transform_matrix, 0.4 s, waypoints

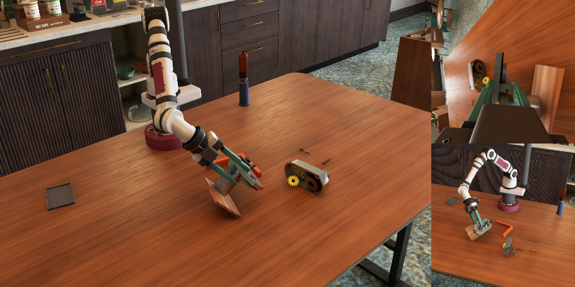R 479 -69 112, 39 58 -72, -26 -68 -69, 36. Camera 1208 -676 737, -70 52 -49, 61 79 -5
matrix: 0.883 -0.256 0.393 0.479 -0.453 -0.681 0.575 -0.069 0.120 -0.686 -0.717 0.112; gripper: 0.036

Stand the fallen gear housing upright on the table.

matrix: 0.873 -0.208 0.441 0.469 -0.480 -0.529 0.700 -0.093 0.088 -0.822 -0.562 0.117; gripper: 0.000
